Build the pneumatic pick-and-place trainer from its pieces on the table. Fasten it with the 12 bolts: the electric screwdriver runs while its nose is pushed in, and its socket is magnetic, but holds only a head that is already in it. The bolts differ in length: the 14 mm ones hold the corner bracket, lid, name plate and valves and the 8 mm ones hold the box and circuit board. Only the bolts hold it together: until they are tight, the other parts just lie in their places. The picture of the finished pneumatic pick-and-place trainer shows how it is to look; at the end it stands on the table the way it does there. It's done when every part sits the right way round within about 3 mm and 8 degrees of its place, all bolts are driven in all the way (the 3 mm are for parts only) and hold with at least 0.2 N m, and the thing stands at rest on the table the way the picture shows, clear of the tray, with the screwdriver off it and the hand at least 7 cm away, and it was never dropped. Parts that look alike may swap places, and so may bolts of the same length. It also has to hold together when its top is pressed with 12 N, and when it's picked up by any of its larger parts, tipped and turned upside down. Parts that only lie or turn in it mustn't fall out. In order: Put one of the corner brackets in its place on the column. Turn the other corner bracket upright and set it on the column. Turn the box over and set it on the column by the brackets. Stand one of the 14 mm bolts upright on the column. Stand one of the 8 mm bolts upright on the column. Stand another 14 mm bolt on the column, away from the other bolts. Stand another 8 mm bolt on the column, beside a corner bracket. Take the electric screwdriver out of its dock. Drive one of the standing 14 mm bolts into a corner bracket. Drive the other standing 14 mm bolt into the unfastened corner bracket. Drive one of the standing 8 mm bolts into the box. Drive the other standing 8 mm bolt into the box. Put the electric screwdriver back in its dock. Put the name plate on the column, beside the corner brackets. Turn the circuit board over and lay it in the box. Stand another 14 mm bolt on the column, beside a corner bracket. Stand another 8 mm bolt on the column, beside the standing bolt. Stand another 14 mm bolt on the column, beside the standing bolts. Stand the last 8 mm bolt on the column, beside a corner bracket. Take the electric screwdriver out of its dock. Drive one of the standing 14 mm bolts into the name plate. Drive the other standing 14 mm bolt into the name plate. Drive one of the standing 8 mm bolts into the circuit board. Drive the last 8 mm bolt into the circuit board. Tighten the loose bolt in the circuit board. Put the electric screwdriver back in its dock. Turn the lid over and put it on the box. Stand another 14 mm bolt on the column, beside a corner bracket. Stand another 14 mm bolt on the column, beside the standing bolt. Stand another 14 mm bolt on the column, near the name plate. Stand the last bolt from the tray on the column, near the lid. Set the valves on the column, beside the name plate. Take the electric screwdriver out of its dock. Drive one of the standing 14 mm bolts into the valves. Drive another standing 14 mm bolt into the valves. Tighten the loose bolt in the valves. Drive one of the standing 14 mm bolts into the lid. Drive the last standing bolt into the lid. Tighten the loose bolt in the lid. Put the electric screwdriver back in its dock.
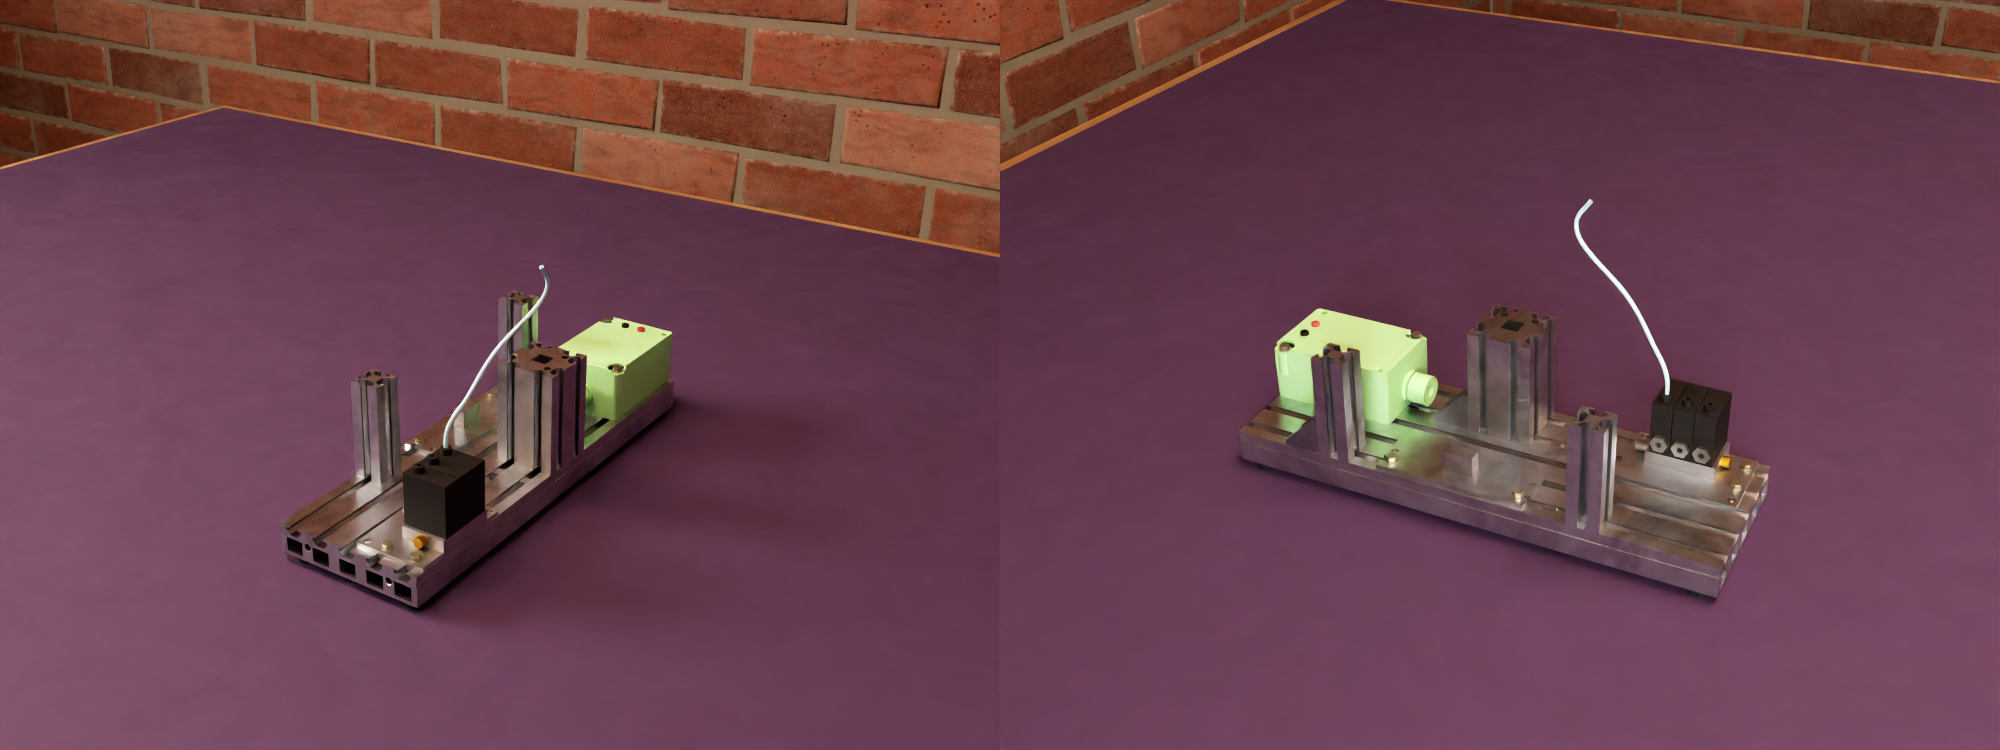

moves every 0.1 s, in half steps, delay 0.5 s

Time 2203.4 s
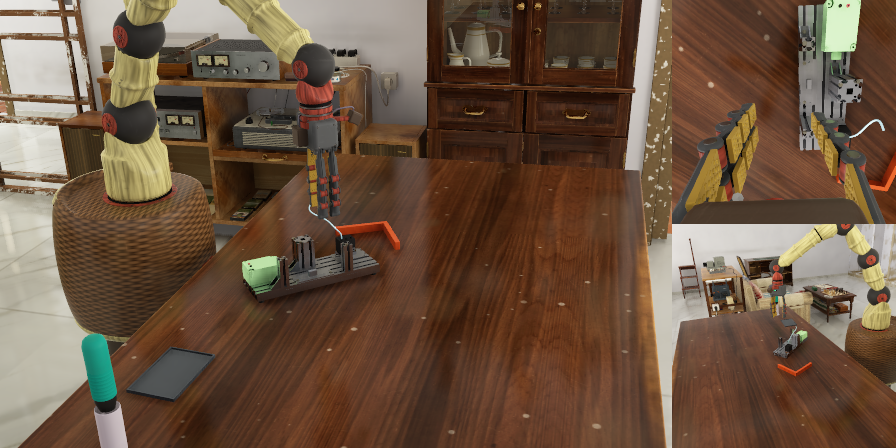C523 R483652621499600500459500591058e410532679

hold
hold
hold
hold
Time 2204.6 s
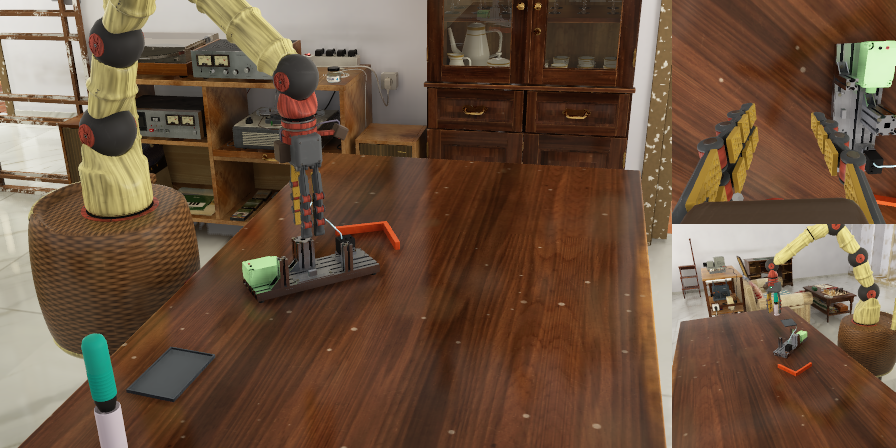C523 R479652608499600500459500591058e405532666

hold
R493496493500502500500
R483492479500504500500
R467488459500506500500
R454484439500510500500
R442482421500514500500
R436482412500516500500
R433480410500516500500
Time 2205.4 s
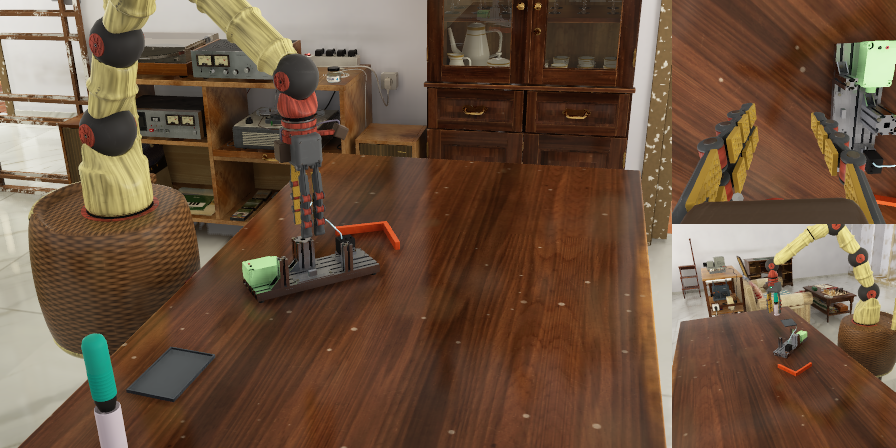C523 R478651607499600500460500592058e405532665

R433476413499514502500
R433474413497514501500
R433474413497516501500
R433474413499516502500
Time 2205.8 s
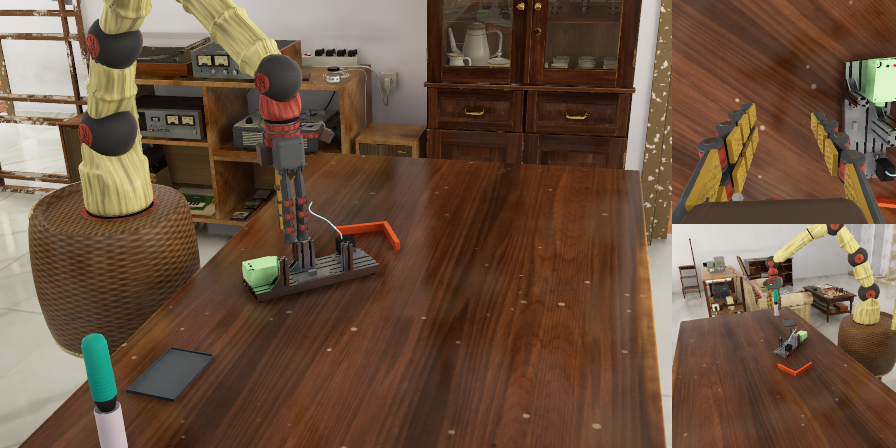C523 R467648591499600500468499595058e401532660

R433474413499514502500
R434478411499514502500
R437482410497516501500
R438484409499516502500
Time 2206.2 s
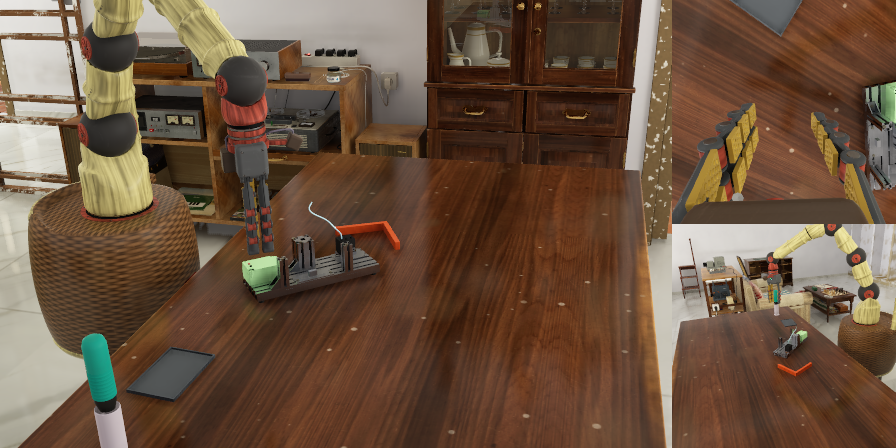C523 R453644572500600500479500598058e396534652

R436482408499516502500
R435482409497516501500
R439482411497516501500
R442482414498514499500
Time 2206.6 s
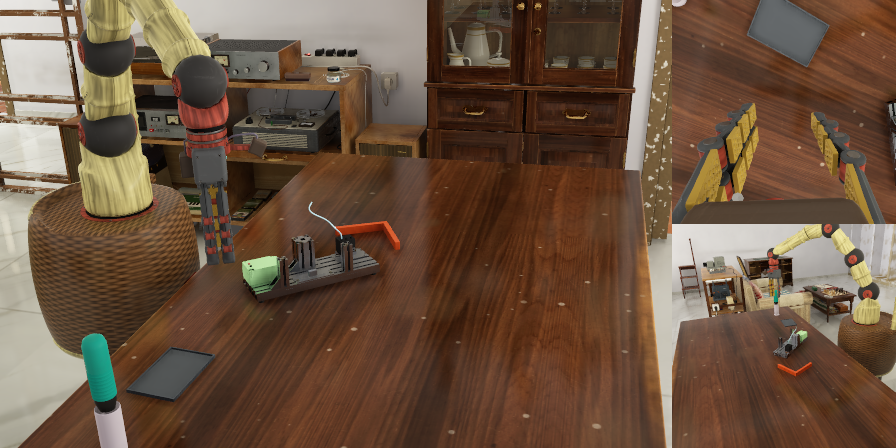C523 R441640556499600501488499599058e392538642

R441486411500514500500
R436492408499514502500
R433496405497514501500
R436502412497510501500
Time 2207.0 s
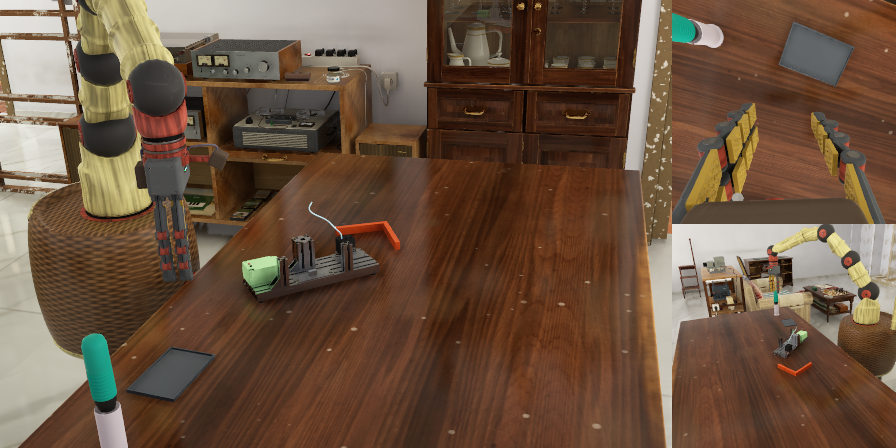C523 R429637536499600501500499600058e389545631

R444508422
R462518446
R483526475
R498522499
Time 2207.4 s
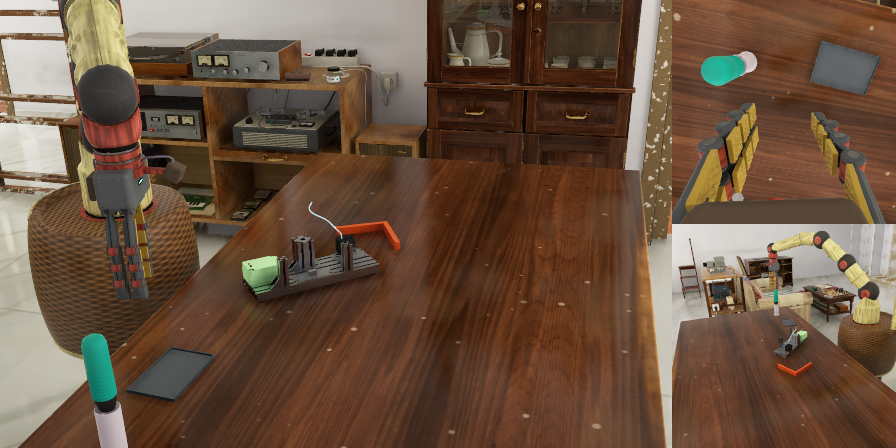C523 R416635517499600501510499600058e385558616

hold
hold
hold
hold
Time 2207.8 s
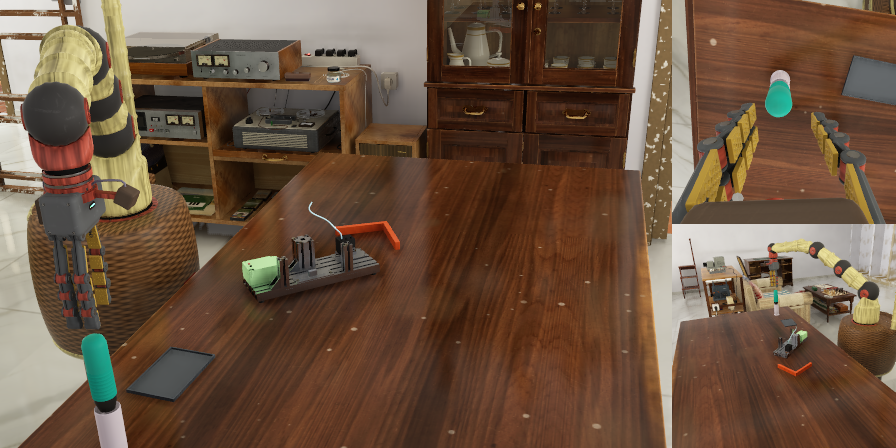C523 R406638502499600501513499599058e383571606

hold
hold
hold
R498496503
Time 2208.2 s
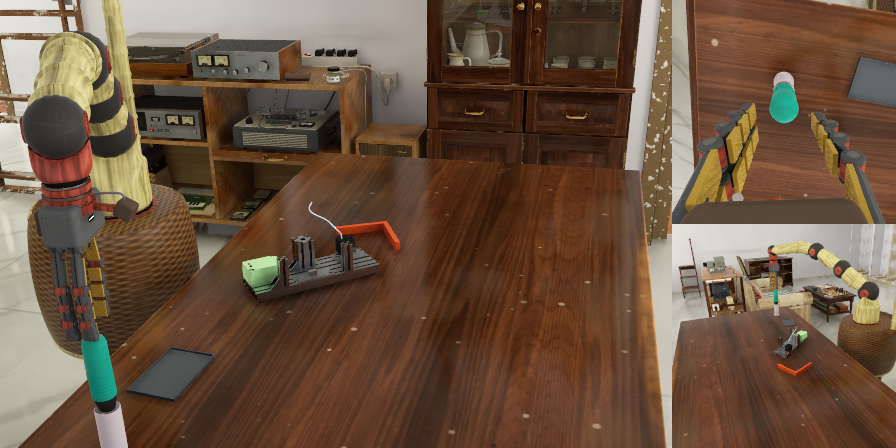C523 R407641502499600500513500599058e383570606

hold
hold
hold
hold
hold
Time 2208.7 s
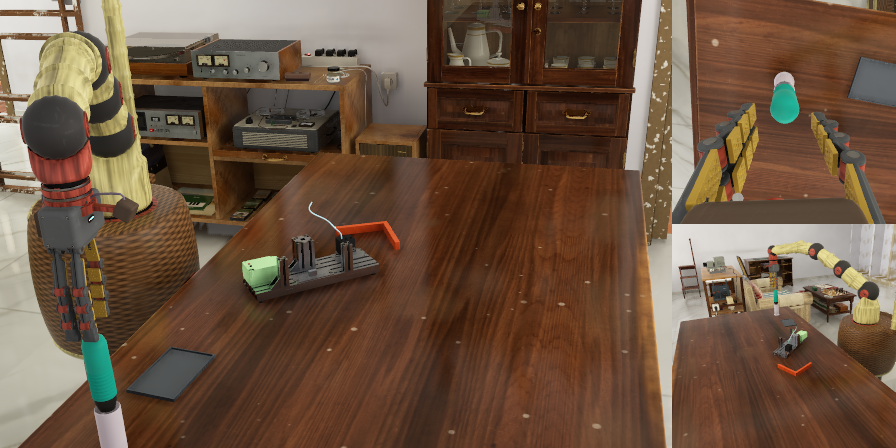C523 R407641502499600500513500599058e383570606

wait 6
R497514505499502497500
R493538507498502496500
R493568507
R498582506
R502588504
R502576501
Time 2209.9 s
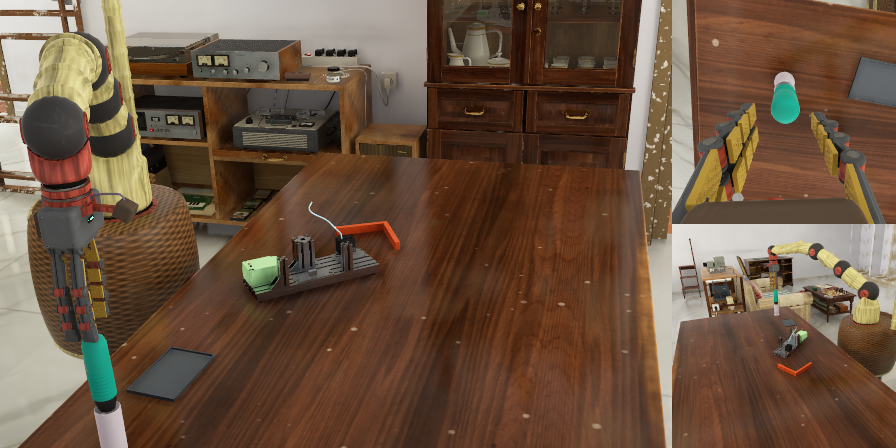C523 R407642502500600500513500599058e383570606

R497554501
R498534503
R498514503
hold
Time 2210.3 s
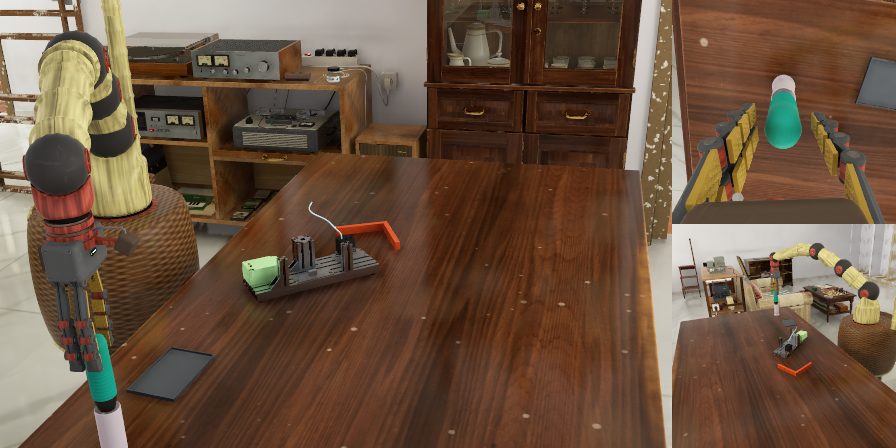C523 R406658503501600500514500599058e383572606

hold
R498496503499500497460
R498496503501500498460
R498496503500500500460
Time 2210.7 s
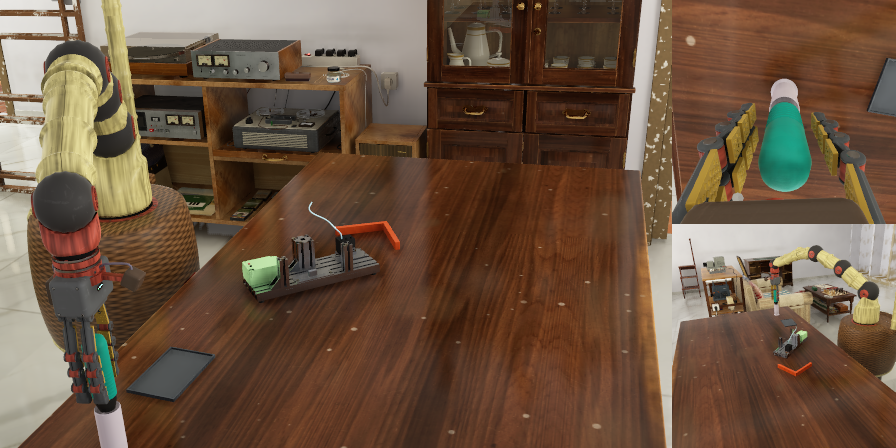C523 R406668502501600500514500599058e383574604

hold
R501494503500500500460
R498494503500500500460
R498496503500500500490
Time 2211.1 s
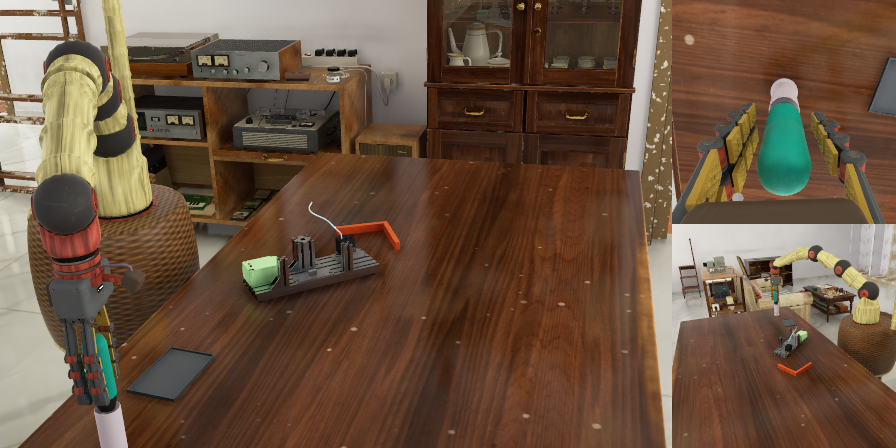C523 R406667502501600500514500599057e382574604

R498496503498500499490
R498496503498500499490
hold
hold
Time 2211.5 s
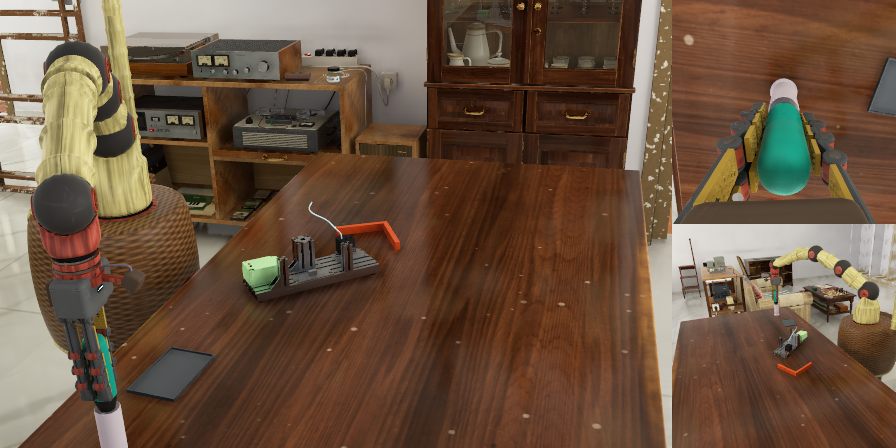C523 R406667502501600500514500599036e383574604

hold
hold
hold
hold
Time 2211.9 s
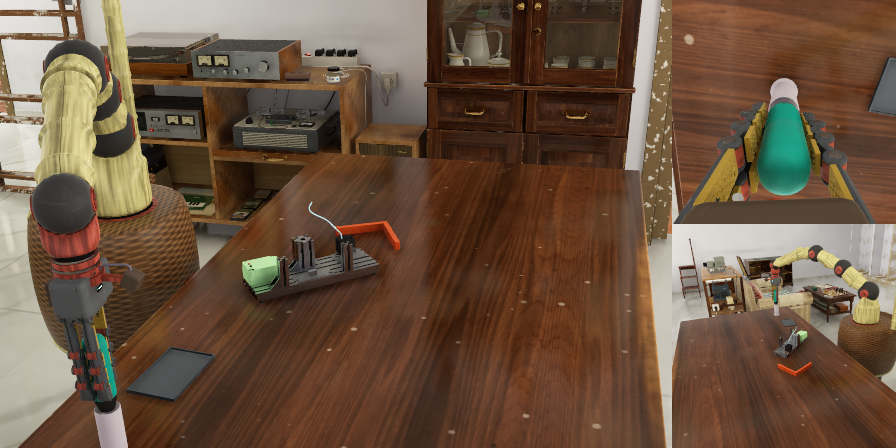C523 R406667503502600500514500599036e382574605

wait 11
R498484503
R497468505
R498444503
R498422503
R498414503
R498414503
R497416501
R497414501
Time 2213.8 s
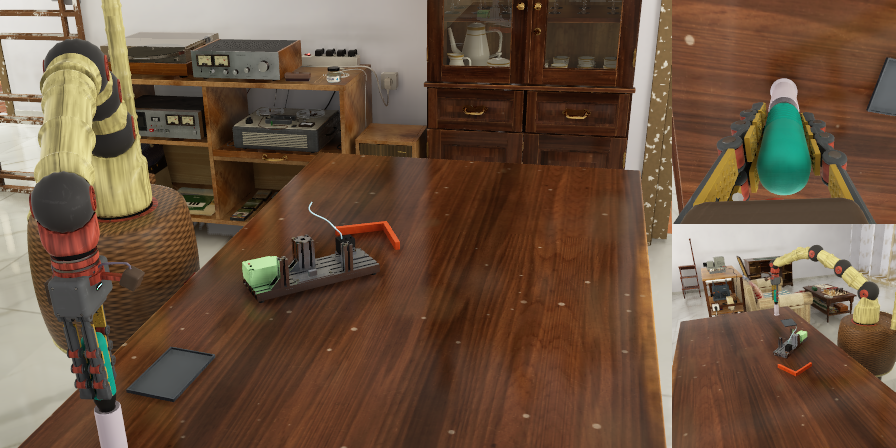C523 R406665503501600500514500599036e382572606

R515426529502492501500
R539442569500480500500
R557456595499468502500
R561462600499460502500
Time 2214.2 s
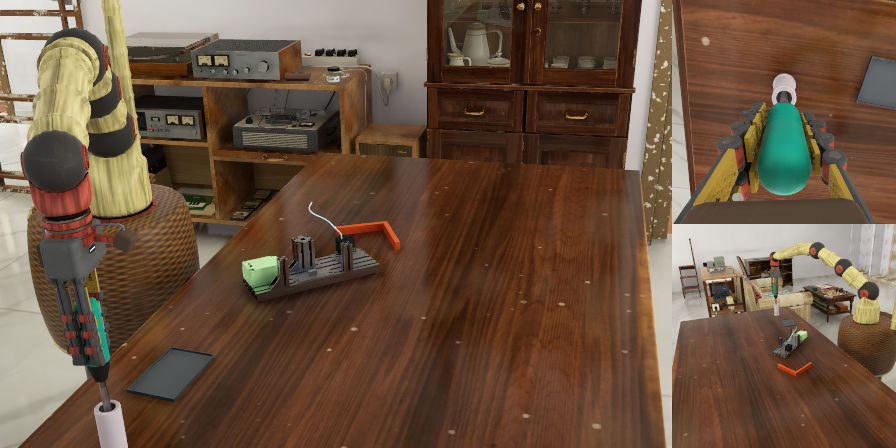C523 R406649503502600499514500599036e382568607

R558472594502456501500
R554480589503456499500
R556484590503456499500
R560482595500456500500
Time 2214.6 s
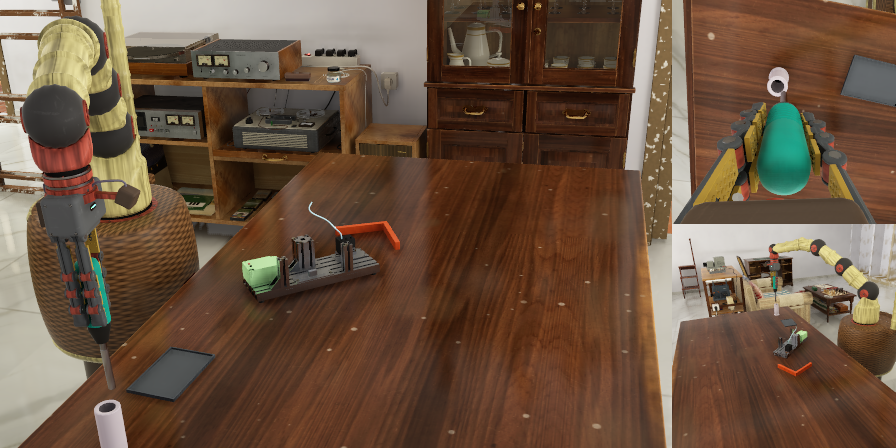C523 R413635513501600499501501600036e384556617

R561480596500456500500
R561478593500456500500
R559482592503456499500
R558488594503456499500
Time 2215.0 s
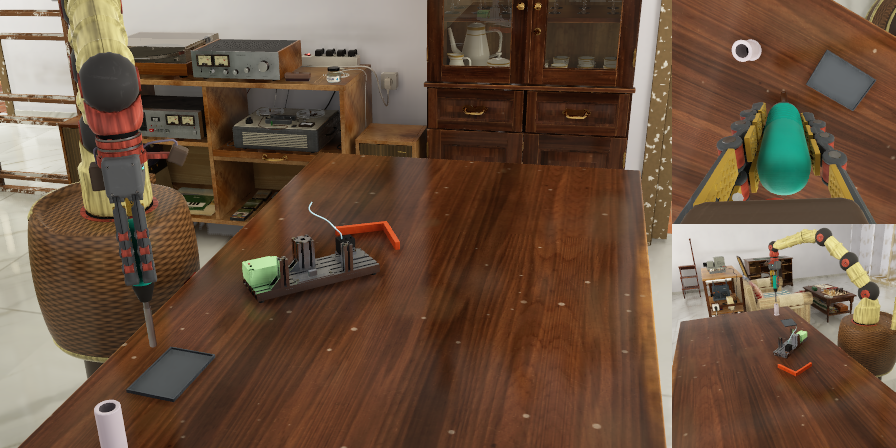C523 R423632529501600499474501597036e387544631

R559488596502456501500
R558486601500456500500
R560484602500456500500
R560486602503456499500
